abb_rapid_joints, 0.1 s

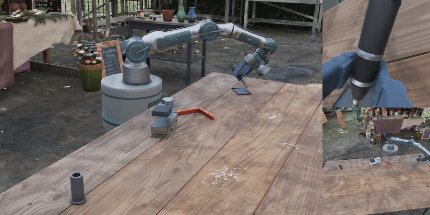R joints -38 70 40 10 107 72, 486 416 56, -58 -24 -78, 38 76 -52, 30. Torso joints 77. Base. Camera 1213 -1797 703, -46 82 -34, 87 49 1
MoveAbsJ [-38.5,69.8,40.4,10.3,106.9,71.7], vmax, fine, tool0;
g_MoveTo 30.1;
Set_torso [77.4];
Set_base [0.0,0.0,0.0];

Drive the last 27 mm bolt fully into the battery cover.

MoveAbsJ [-38.4,69.9,40.1,10.4,107.2,71.6], vmax, fine, tool0;
g_MoveTo 0.3;
